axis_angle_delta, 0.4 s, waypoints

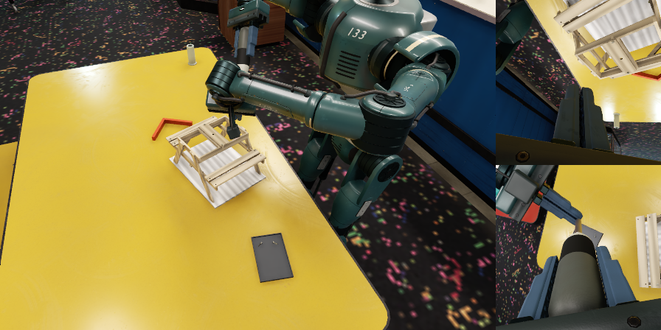R 375 -55 485, 36 62 -70, 44 -77 -46, 36. L 438 54 377, -29 -50 -82, 86 -50 1, 2. Base. Camera 667 712 885, -26 -66 -70, -93 37 0

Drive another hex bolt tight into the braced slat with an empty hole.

right position: 0.0 0.0 -0.1; rotation: 0.34 0.61 -0.71 29.6; gripper: 0.0
left position: 0.0 -0.3 0.0; rotation: -0.35 0.91 -0.21 0.3; gripper: 0.0
base: 0.0 0.0 0.0
